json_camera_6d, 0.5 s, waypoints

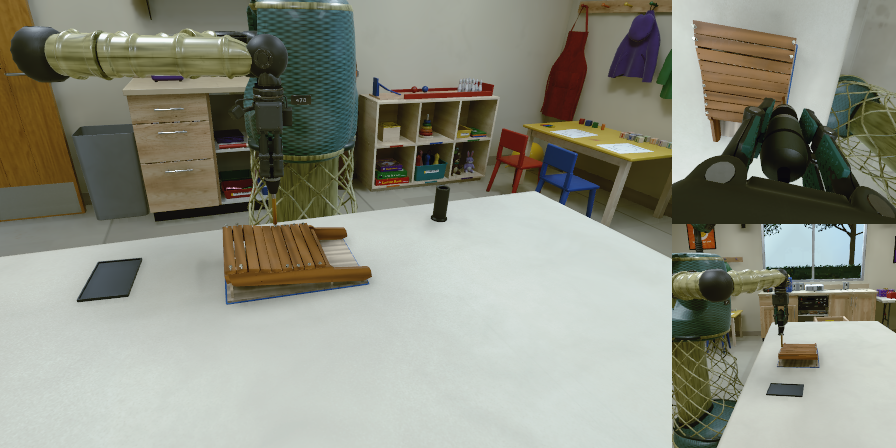R -147 -133 931, -2 90 44, -12 -44 89, 35. Base. Camera 517, 2 -89 -45
{"arm": {"position": [-0.147, -0.133, 0.931], "rotation": [-0.992, 0.035, -0.122, -0.125, -0.443, 0.888], "gripper": 0.035}, "base": [0.000, 0.000, 0.000]}

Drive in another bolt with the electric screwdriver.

{"arm": {"position": [-0.146, -0.134, 0.931], "rotation": [-0.407, 0.401, -0.821, -0.913, -0.200, 0.356], "gripper": 0.025}, "base": [0.000, 0.000, 0.000]}
